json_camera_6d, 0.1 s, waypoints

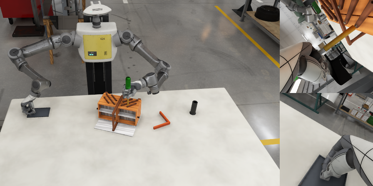R -779 150 1941, 9 89 44, -97 19 -18, 0, tips 19 45 123, 19 56 124, 7 47 75, -11 44 67. L -89 34 1699, -31 63 -71, 95 14 -29, 0, tips 23 -65 115, 22 -42 71, 6 -40 72, -11 -39 64. Base. Camera 1333, 5 -80 -60
{"right": {"position": [-0.779, 0.150, 1.941], "rotation": [0.240, 0.413, -0.879, -0.966, 0.187, -0.176], "gripper": 0.000, "thumb": [0.019, 0.045, 0.123], "index": [0.019, 0.056, 0.124], "middle": [0.007, 0.047, 0.075], "ring": [-0.011, 0.044, 0.067]}, "left": {"position": [-0.089, 0.034, 1.699], "rotation": [0.081, 0.760, 0.645, 0.948, 0.142, -0.286], "gripper": 0.000, "thumb": [0.023, -0.065, 0.115], "index": [0.022, -0.042, 0.071], "middle": [0.006, -0.040, 0.072], "ring": [-0.011, -0.039, 0.064]}, "base": [0.000, 0.000, 0.000]}

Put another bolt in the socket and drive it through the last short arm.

{"right": {"position": [-0.779, 0.151, 1.941], "rotation": [0.240, 0.414, -0.878, -0.966, 0.187, -0.176], "gripper": 0.000, "thumb": [0.019, 0.047, 0.122], "index": [0.020, 0.054, 0.123], "middle": [0.007, 0.047, 0.074], "ring": [-0.011, 0.044, 0.066]}, "left": {"position": [-0.088, 0.033, 1.700], "rotation": [0.079, 0.761, 0.644, 0.949, 0.141, -0.283], "gripper": 0.000, "thumb": [0.025, -0.071, 0.110], "index": [0.023, -0.050, 0.062], "middle": [0.005, -0.050, 0.064], "ring": [-0.011, -0.047, 0.058]}, "base": [0.000, 0.000, 0.000]}
